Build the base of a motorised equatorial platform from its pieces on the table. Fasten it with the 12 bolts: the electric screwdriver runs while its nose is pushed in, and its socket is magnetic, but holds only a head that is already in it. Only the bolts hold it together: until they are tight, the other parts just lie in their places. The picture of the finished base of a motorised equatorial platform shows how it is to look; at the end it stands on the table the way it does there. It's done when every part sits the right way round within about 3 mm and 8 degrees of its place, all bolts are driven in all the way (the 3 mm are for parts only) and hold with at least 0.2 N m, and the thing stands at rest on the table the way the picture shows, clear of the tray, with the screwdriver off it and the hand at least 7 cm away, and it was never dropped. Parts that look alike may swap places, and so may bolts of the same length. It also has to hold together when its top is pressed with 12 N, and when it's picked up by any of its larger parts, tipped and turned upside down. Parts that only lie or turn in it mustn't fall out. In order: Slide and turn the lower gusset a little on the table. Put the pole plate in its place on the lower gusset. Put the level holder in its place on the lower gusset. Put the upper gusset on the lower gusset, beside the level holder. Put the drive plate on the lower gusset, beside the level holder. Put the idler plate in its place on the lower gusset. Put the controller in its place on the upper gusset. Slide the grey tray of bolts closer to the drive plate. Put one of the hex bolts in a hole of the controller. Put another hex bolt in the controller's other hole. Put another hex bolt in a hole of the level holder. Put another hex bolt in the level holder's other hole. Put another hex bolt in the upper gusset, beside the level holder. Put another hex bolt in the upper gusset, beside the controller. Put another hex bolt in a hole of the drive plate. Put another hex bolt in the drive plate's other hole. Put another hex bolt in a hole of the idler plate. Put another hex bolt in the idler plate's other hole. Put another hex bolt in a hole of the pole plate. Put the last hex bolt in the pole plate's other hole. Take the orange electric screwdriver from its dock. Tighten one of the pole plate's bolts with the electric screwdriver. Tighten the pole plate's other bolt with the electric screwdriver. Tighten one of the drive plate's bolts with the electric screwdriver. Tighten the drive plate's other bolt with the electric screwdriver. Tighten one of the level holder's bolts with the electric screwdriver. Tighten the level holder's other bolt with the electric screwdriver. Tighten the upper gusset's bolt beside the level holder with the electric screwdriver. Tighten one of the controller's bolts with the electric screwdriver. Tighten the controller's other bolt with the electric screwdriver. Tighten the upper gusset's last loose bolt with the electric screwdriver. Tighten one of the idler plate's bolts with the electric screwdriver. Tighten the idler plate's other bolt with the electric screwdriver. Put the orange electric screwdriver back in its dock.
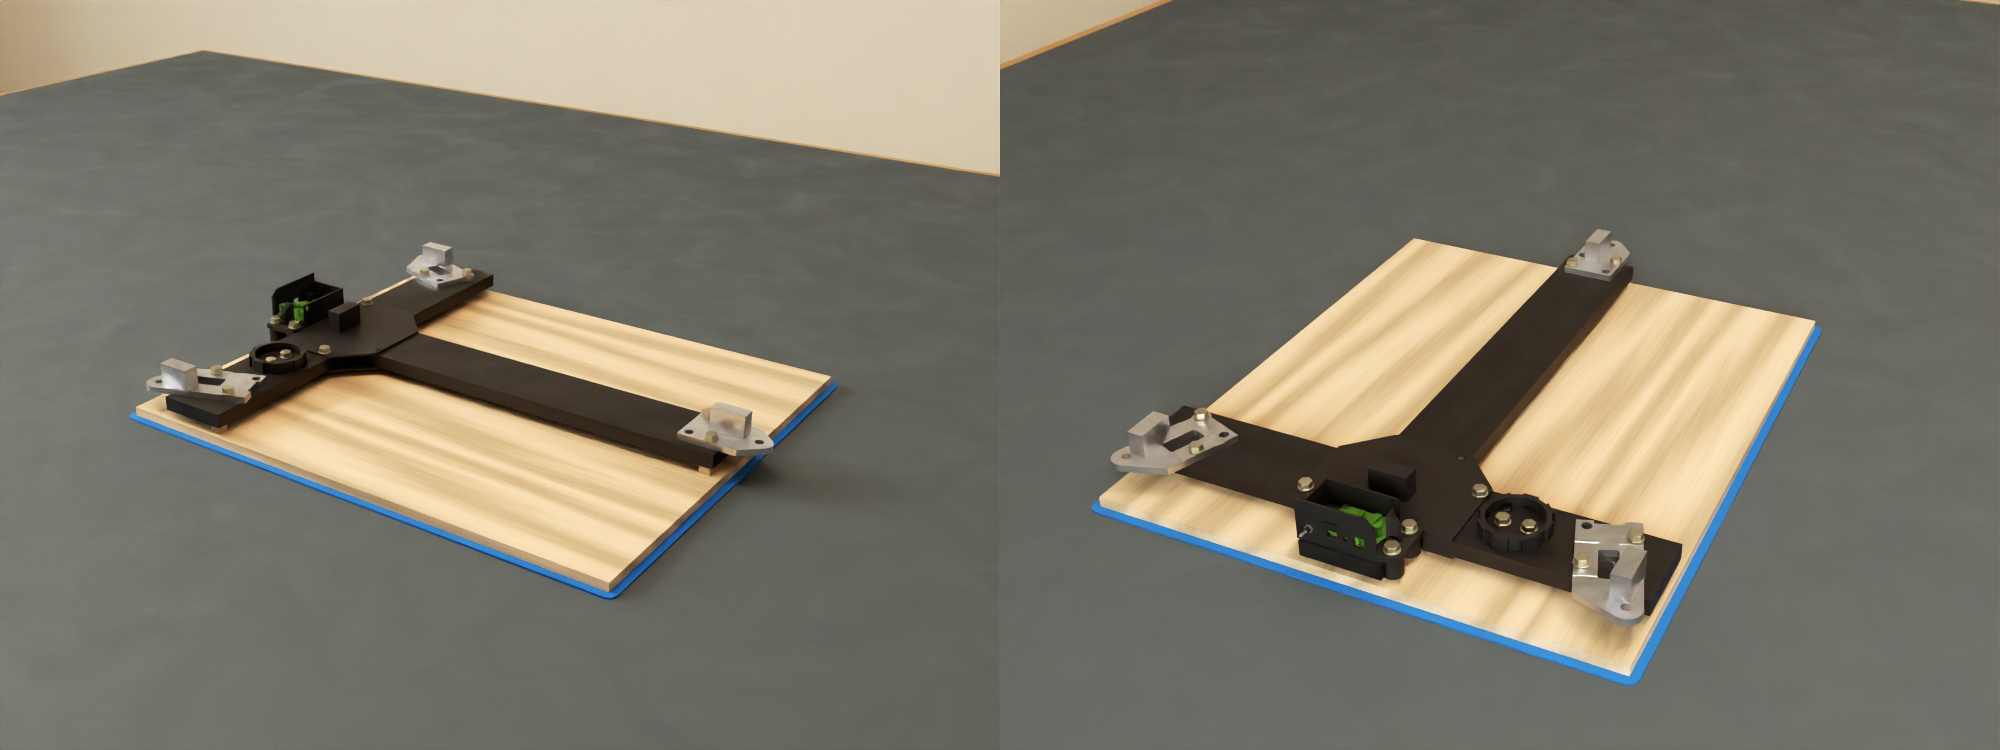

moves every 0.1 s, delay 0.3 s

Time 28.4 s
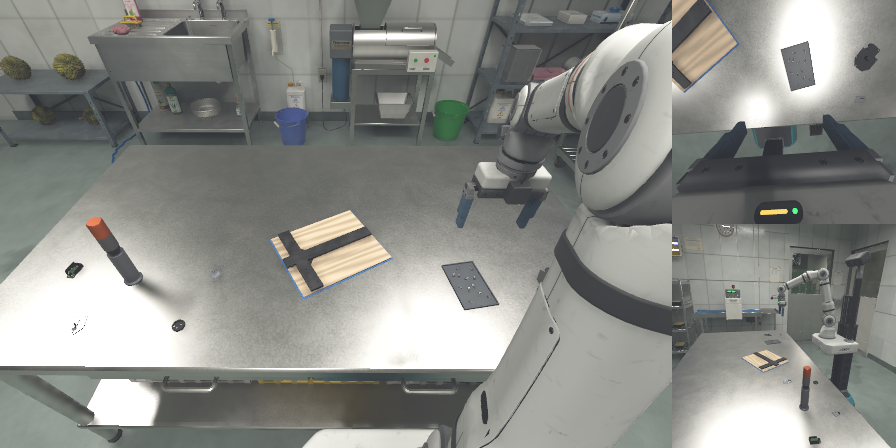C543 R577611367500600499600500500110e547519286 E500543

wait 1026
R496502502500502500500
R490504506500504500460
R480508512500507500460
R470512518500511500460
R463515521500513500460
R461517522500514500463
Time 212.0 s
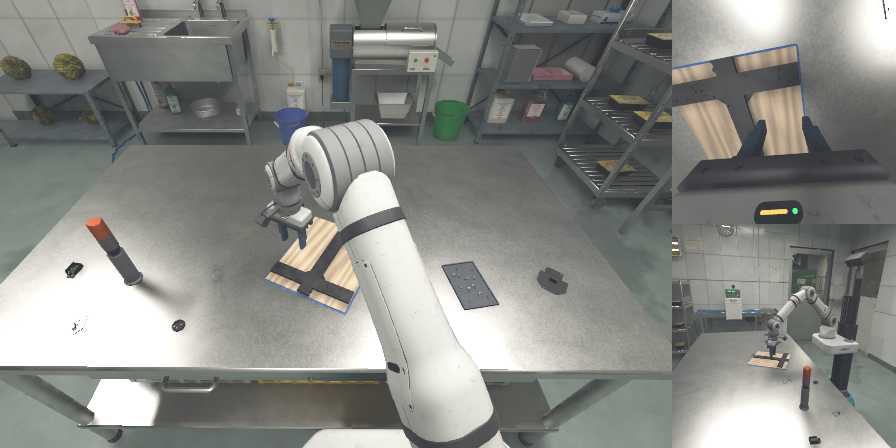C543 R469666405502600503414500551051e503555335 E500543

R461503469501502500500
R461504469501502500500
R461505469500502500500
R461506469500502500500
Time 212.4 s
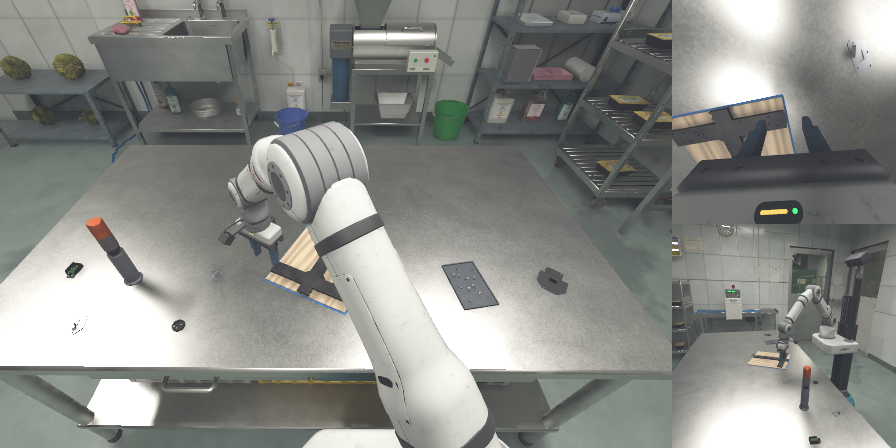C543 R450666390503600504416500554051e492553326 E500543

R461507468500502500500
R460507468501502500500
R460507469501502500500
R461507469500503500500
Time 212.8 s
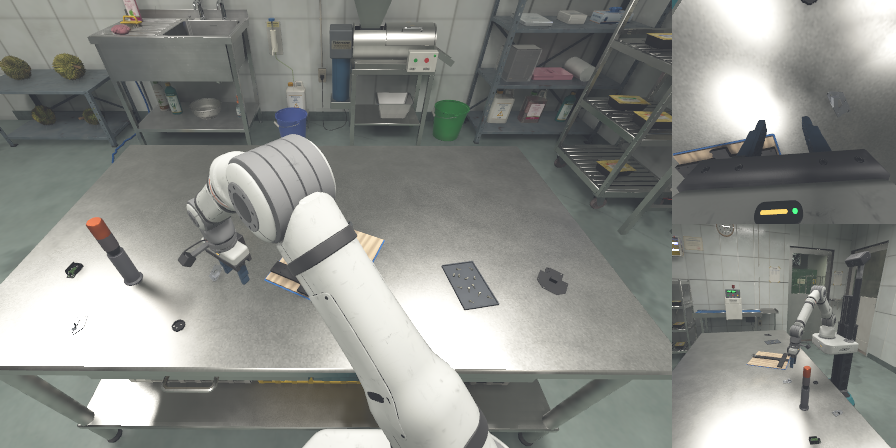C543 R432669376503600505418500557051e482555319 E500543

R463508470500503500500
R465508471501502500500
R472507477
R481504485500501500500
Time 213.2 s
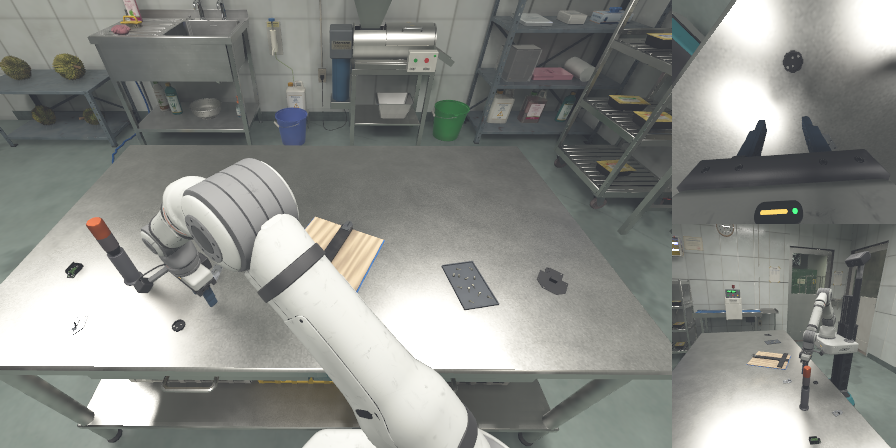C543 R415672363504600506420500560051e472559313 E500543

R491502493
hold
R500500500
hold
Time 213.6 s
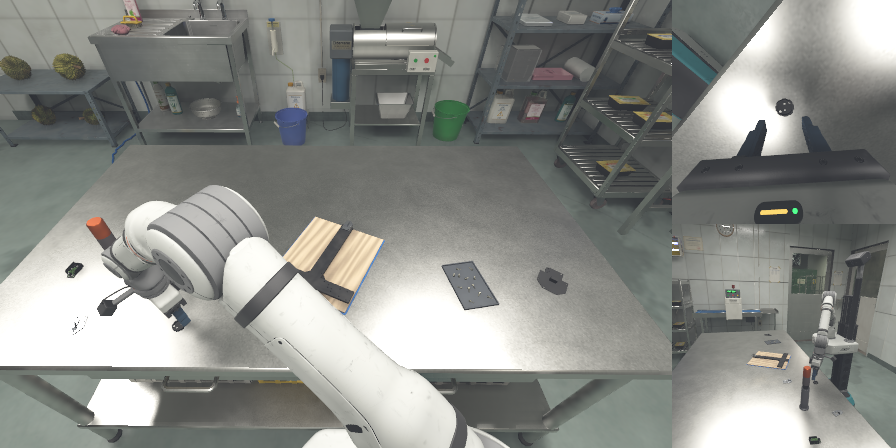C543 R405675354505600507421500562051e467563309 E500543

R500500500
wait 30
R500502500
R500505500500500500489
R500510500
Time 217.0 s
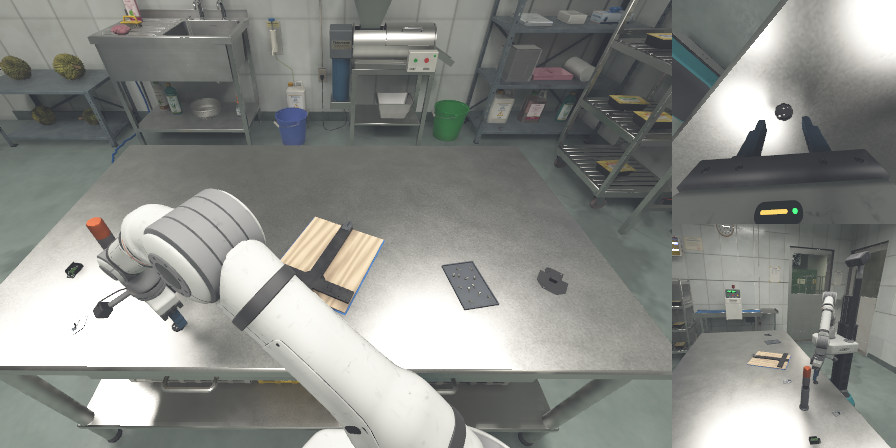C543 R404675354505600507421500562051e467563309 E500543

R500513500
R500512500
R500509500500500501500
R500507500
